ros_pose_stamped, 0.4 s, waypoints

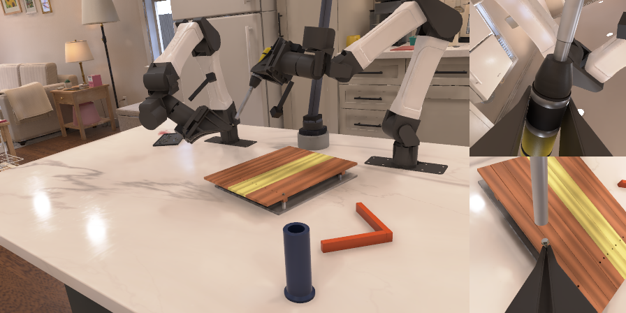R 301 -99 137, -27 77 -58, 62 60 50, 2. L 198 -57 265, -26 -96 10, 79 -16 60, 32. Camera 1110 585 411, -73 -60 -32, -61 79 -10
right_pose: {position: {x: 0.3007, y: -0.0991, z: 0.1373}, orientation: {x: -0.249, y: -0.853, z: -0.372, w: 0.269}}
right_gripper: {position: 0.0017}
left_pose: {position: {x: 0.1980, y: -0.0571, z: 0.2653}, orientation: {x: 0.636, y: 0.218, z: -0.417, w: 0.612}}
left_gripper: {position: 0.0317}

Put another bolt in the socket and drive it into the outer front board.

right_pose: {position: {x: 0.2980, y: -0.0990, z: 0.1396}, orientation: {x: -0.249, y: -0.853, z: -0.372, w: 0.269}}
right_gripper: {position: 0.0000}
left_pose: {position: {x: 0.1983, y: -0.0572, z: 0.2658}, orientation: {x: 0.636, y: 0.217, z: -0.417, w: 0.613}}
left_gripper: {position: 0.0265}
